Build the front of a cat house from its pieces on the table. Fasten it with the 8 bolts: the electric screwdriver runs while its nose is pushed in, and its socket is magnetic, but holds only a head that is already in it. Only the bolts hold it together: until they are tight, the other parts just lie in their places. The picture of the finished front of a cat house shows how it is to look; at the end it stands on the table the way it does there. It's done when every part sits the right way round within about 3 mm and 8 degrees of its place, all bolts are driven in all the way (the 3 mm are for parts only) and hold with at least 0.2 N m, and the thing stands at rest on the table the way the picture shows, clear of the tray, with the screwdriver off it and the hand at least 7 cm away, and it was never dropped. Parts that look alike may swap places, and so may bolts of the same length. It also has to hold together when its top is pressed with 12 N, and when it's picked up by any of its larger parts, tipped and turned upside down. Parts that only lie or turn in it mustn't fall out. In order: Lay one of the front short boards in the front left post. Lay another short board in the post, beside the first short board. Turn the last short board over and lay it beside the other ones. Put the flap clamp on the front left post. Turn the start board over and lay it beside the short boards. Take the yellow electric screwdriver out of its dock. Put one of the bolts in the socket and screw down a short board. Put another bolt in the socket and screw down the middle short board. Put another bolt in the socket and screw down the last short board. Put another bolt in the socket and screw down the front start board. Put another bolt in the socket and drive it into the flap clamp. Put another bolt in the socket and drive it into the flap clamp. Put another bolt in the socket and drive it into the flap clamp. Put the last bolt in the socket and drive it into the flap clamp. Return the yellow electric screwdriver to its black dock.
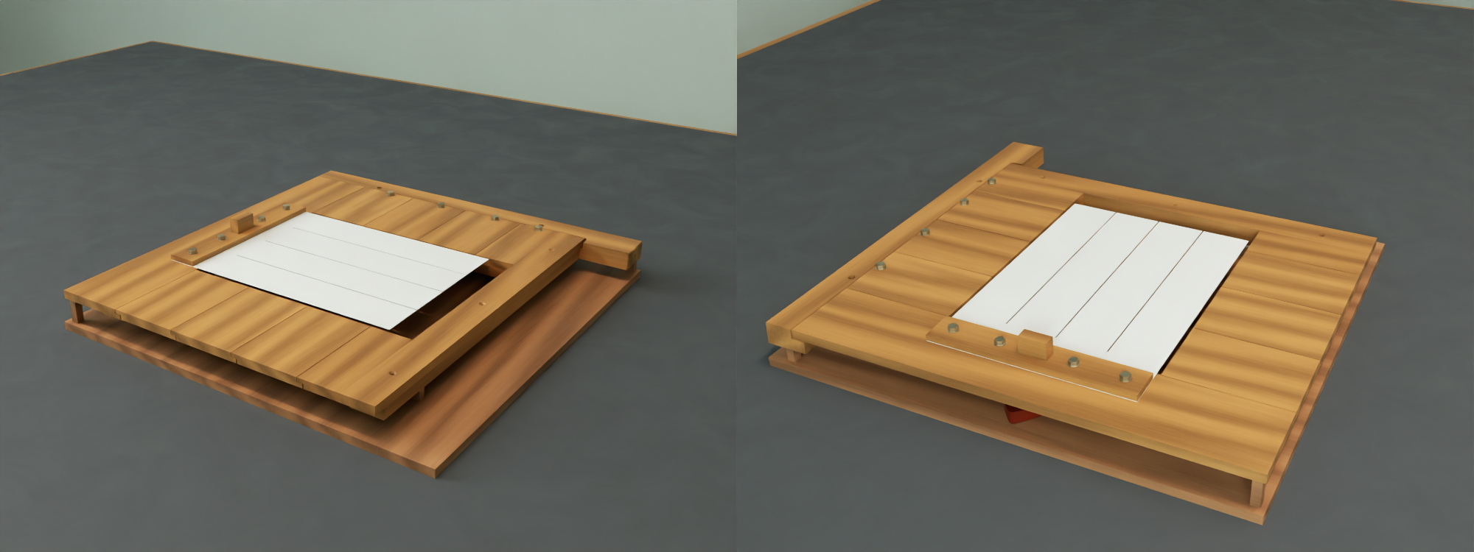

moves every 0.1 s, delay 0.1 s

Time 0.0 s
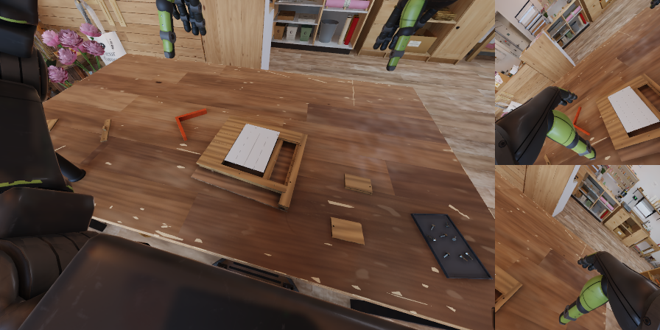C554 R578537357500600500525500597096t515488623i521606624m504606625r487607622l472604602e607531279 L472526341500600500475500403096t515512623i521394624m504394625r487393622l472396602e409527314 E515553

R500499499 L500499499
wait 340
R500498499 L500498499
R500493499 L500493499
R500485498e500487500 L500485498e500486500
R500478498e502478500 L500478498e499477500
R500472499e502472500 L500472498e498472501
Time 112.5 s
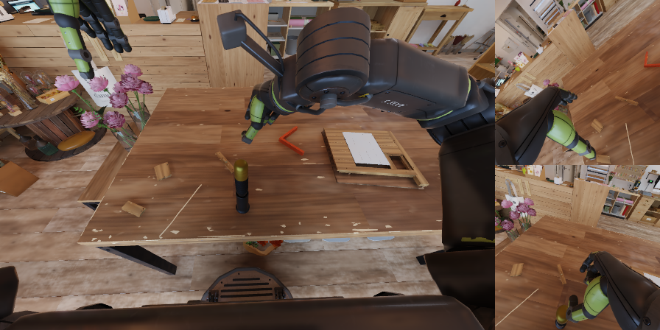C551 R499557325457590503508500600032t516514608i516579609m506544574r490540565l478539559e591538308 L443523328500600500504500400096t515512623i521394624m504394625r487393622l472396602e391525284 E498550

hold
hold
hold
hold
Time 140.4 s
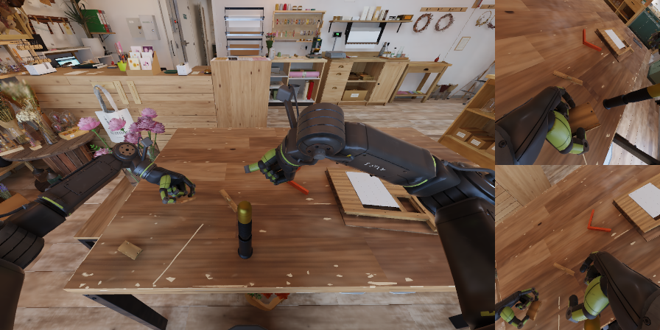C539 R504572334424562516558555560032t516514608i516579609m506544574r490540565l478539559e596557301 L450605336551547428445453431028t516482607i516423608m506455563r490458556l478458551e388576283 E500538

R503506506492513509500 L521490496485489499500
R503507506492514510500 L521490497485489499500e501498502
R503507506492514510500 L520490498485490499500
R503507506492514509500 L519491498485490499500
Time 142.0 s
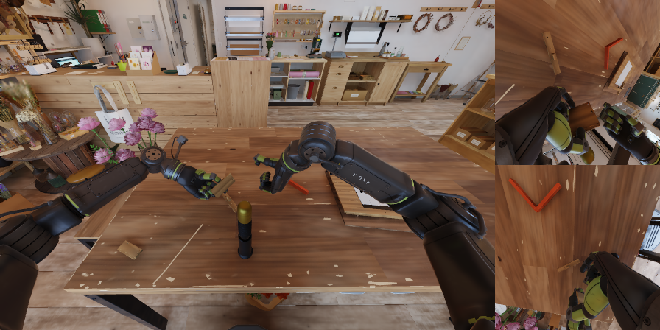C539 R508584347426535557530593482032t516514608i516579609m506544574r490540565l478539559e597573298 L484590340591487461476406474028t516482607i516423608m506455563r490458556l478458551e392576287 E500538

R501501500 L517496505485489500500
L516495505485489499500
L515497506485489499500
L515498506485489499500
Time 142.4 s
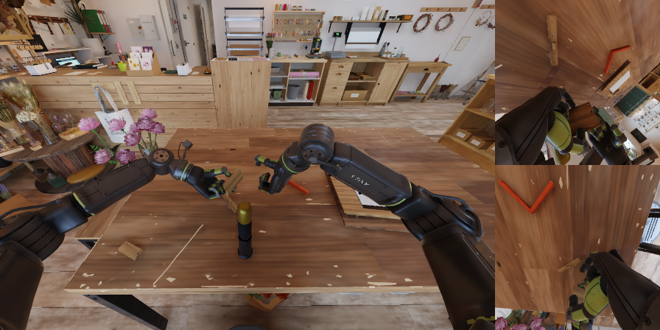C539 R508585348428535559527594478032t516514608i516579609m506544574r490540565l478539559e597574298 L491589343596479480477403492028t516482607i516423608m506455563r490458556l478458551e394576288 E500538

L515497506485489499500
R500498499 L514498506485490499500
L512499506486491500500
L511499505488491500500
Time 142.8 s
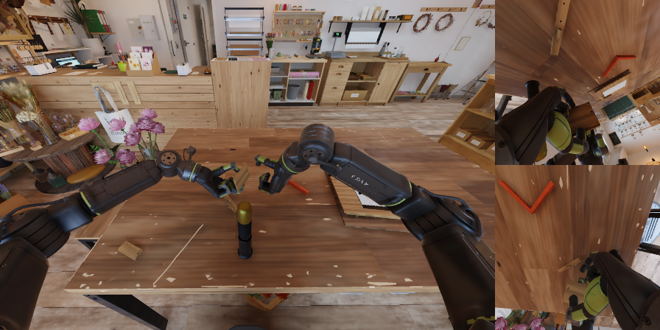C539 R508585348428535559527594478032t516514608i516579609m506544574r490540565l478539559e597574298 L498588347597476500476404511028t516482607i516423608m506455563r490458556l478458551e396576290 E500538

L508499503492494500500
L505499501495496500500
hold
hold
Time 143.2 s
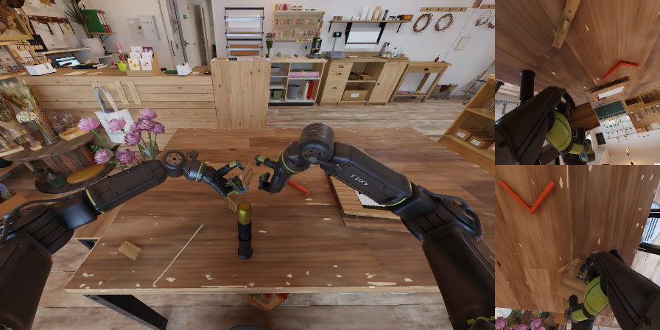C539 R508585348428535559527594478032t516514608i516579609m506544574r490540565l478539559e596574298 L501589349596477513474406522028t516482607i516423608m506455563r490458556l478458551e397575291 E500538

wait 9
Lt500494498
hold
hold
hold
hold
hold
hold
hold
hold
R497500500
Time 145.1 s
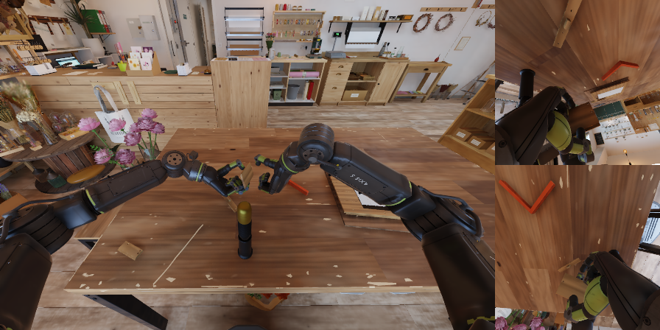C539 R508585348428535559527594478032t516514608i516579609m506544574r490540565l478539559e596574298 L501589350596477513474406522028t516482607i516423608m506455563r490458556l478458551e397575291 E500538

R493502500501500501500
R488504501
R484506502501501500500
R485505502
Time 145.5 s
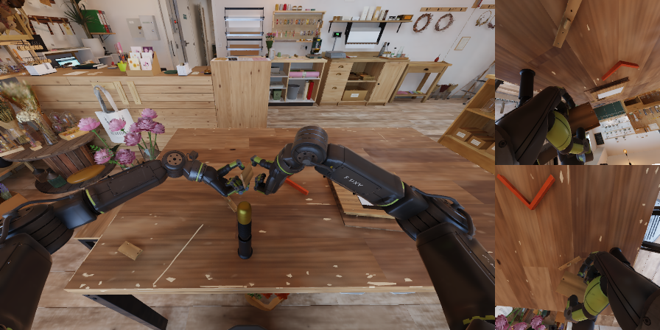C539 R504586349427534560526594479032t516514608i516579609m506544574r490540565l478539559e594575299 L501589350596477513474406522028t516482607i516423608m506455563r490458556l478458551e397575291 E500538

R488503502
R493502501
R496501500
hold
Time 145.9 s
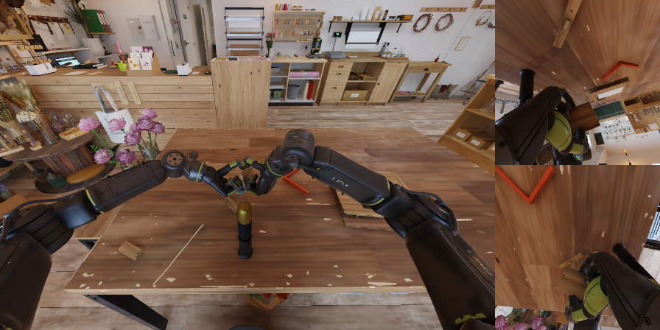C539 R500588350428534561527594479032t516514608i516579609m506544574r490540565l478539559e590576301 L501589349596477513474406522028t516482607i516423608m506455563r490458556l478458551e397575291 E500538

R500499499
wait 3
R500499499
hold
R499499499
hold
R499499499t501504498i501495498
Rt501505498
hold
Rt500501500i500499500
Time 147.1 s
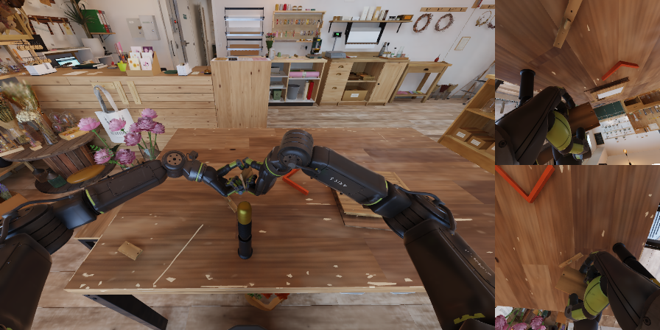C539 R499588350428534560527594479029t517517607i516576608m506544574r490540565l478539559e589576302 L501589350596477513474406522028t517482607i516423608m506455563r490458556l478458551e397575291 E500538

Rt499504499i500496499m500500499
R500499500t500506499i501494499m500500497r500500497l500500497
R499500500t500507498i501493498l501500497
Rm500500497r500500497 Lt499494498
R500499499m500500497r500500497l501501498
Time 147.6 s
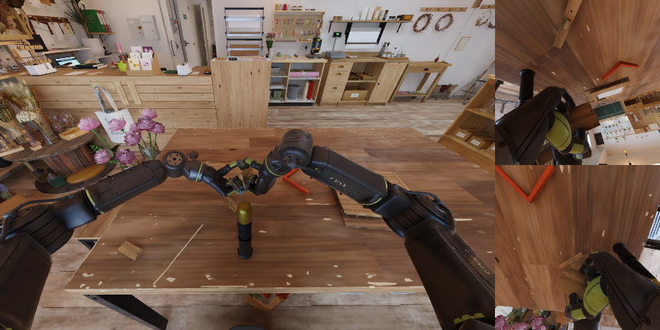C539 R499588350428534561527594479028t517517607i516577608m506544572r490540563l479539557e589576302 L501589350596477513474406522028t517482607i516423608m506455563r490458556l478458551e397575291 E500538

Rm500500497l500500498
R500499499m500500497r500500497l500500498
Rm500500497r500500497l500500498
Rm500500497l500501498
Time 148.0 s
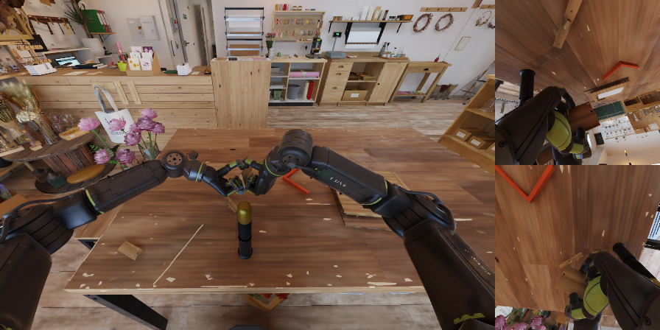C539 R499588350428534561527594479028t517518607i516577607m506544568r491540560l479540555e589576302 L501589350596477513474406522028t517482607i516423608m506455563r490458556l478458551e397575291 E500538

Rm500500497r500501498l500501498
Rm500500497l500501498
Rm500501498
Rr499501499l500501499 Lt499496499i501505499
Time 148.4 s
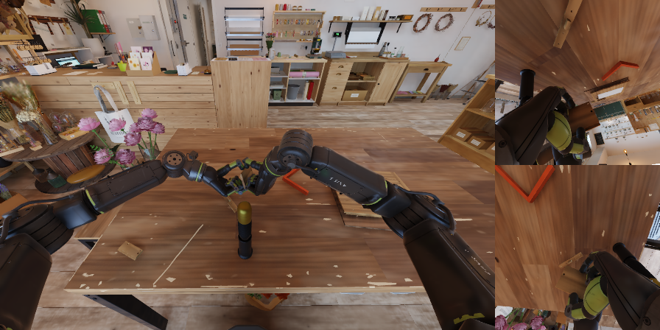C539 R499588350428534561527594479028t517518607i516577607m506544564r491541557l479541552e589576302 L501589350596477513474406522028t517482607i516422608m506455563r490458556l478458551e397575291 E500538

Rm500501499 Lt500499500i500501500
Rr499501499 Lt500502500i500499500
Rr500502499 Li499498502
hold
hold
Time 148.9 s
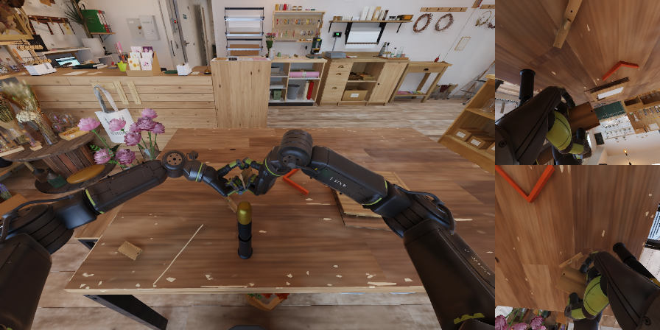C539 R499588350428534561527594479029t517518607i516577607m506545562r490542556l478542551e589576302 L501589350596477513474406522030t517483607i516421609m506455563r490458556l478458551e397575291 E500538

L500499499
L496500501
L490502503i500499500e497499498
L482505505t499501501i500500499m500500501r500500501l500500501
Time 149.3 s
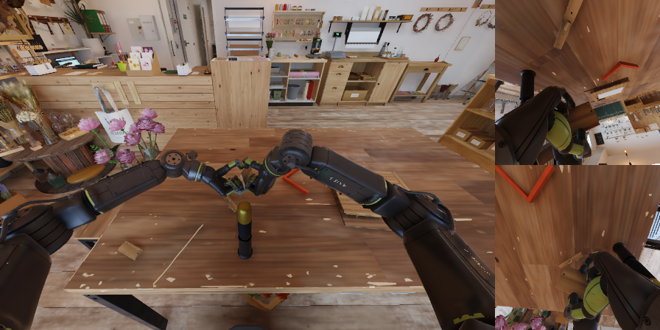C539 R499588350428534560527594479029t517518607i516577608m506545562r490543556l478542551e589576302 L500589350596477513474406522031t517483607i515420610m506455563r490458556l478458551e396575291 E500538

Rt499506498 L478507506i500501499m500501505r500500503
L482506505t499501501m500500506r500501503l501502505
L489503503m500500506r500502507l500501503
L495501501t500501500m500500506l501503504
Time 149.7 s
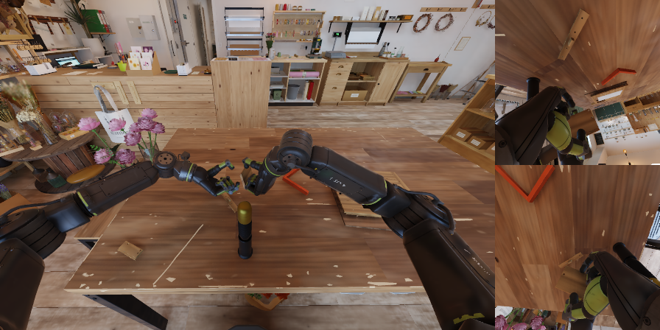C539 R499588350428534560527594479029t517518607i516577608m506545562r490543556l478542551e589576302 L492591353596476513474406522031t516484608i516421609m506456568r490458559l478460554e394576289 E500538

Lm500501505r500500504l501502503
Lr500500502l501501503
Lr500500502
Lm500500501
Ll500500501
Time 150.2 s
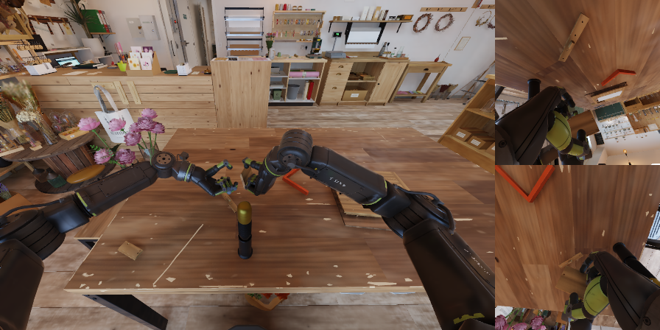C539 R499588350428534561527594479029t516518607i516577608m506545562r490543556l478542551e589576302 L491592353596477513474406522031t516485608i516421609m506456574r490460565l479461558e394576289 E500538

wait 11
L501495499
L501490498
L500481496
L500473492
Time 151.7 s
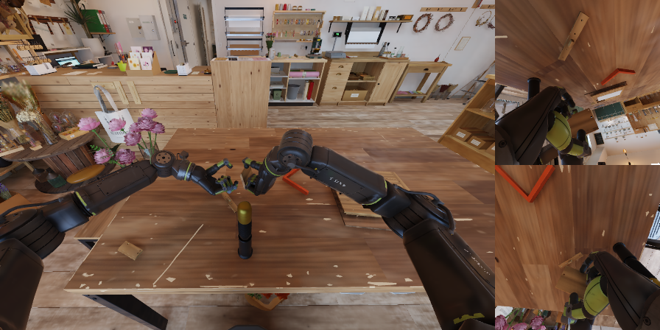C539 R499588350428534561527594479029t516518607i516577608m506545562r490543556l478542551e589576302 L491590353596477513474406522031t516485608i516421609m506456574r490460566l479461559e394575289 E500538

L500464489
L501459486
L501456484e491478497
L500455482
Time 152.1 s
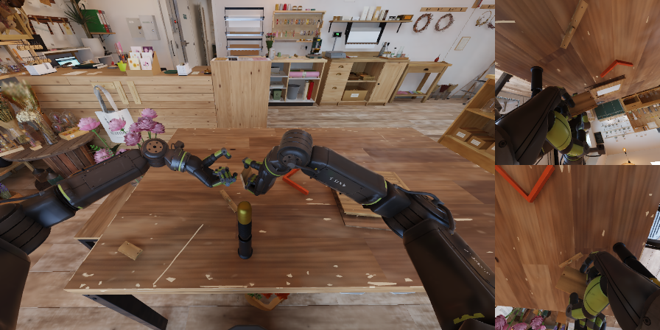C539 R499588350428534561527594479029t516518607i516577608m506545562r490543556l478542551e589576302 L491576349596477514474406522031t516485608i516421609m506456574r490460566l479461559e391569287 E500538

L500458483
L501463485
L502473489
L502482493
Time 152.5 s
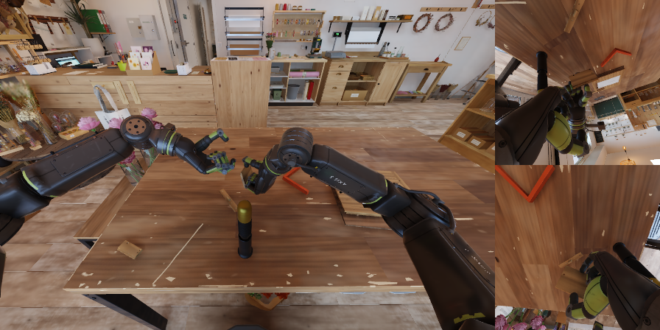C539 R499587350428534561526594479029t516518607i516577608m506545562r490543556l478542551e589575302 L491558342596477514474406522031t516485608i516421609m506456574r490460566l479461559e387560286 E500538

L501491496
hold
hold
hold
hold
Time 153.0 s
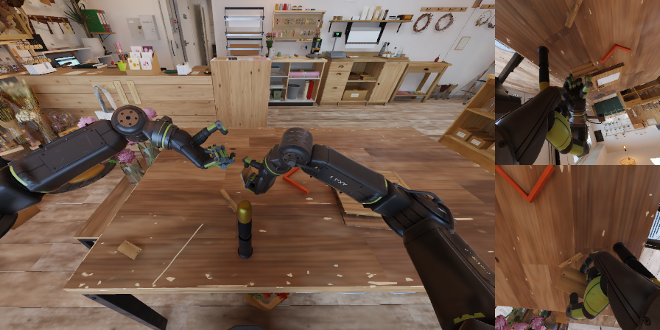C539 R499587350428534561527594479029t516518607i516577608m506545562r490543556l478542551e589576302 L491554340596477513474406522031t516485608i516421609m506456574r490460566l479461559e387558286 E500538

hold
B502496500
B506488500
R502500500500500501500 B510478500
B515469500
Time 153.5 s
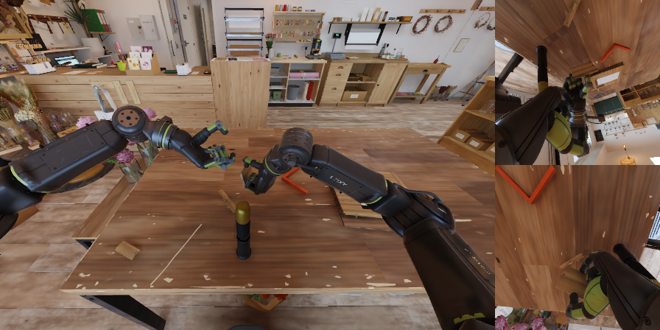C539 R500587350428534561527594479029t516518607i516577608m506545562r490543556l478542551e589576302 L492554341596476513474406522031t516485608i516421609m506456574r490460566l479461559e388558286 E500538

B519461500
B522455500
B525449500
B527444500
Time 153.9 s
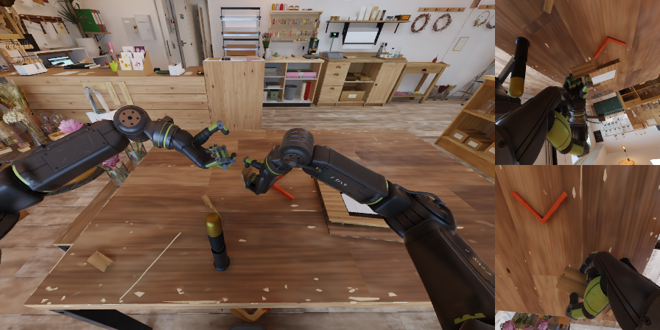C539 R499588350428533561526594479029t516518607i516577608m506545562r490543556l478542551e587576300 L492554341596477513474406522031t516485608i516421609m506456574r490460566l479461559e385558285 E500538

B528440500
B529438500
B530437500
B530439500
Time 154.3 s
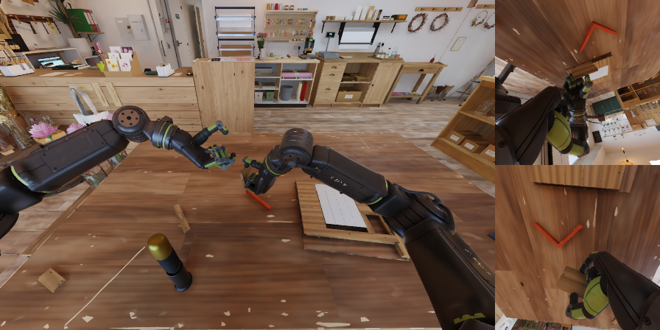C539 R499588350428533561526594479029t516518607i516577608m506545562r490543556l478542551e586576300 L492554340596477513474406522031t516485608i516421609m506456574r490460566l479461559e384558284 E500538

B528442501
B526446501
B524450500
B521457500
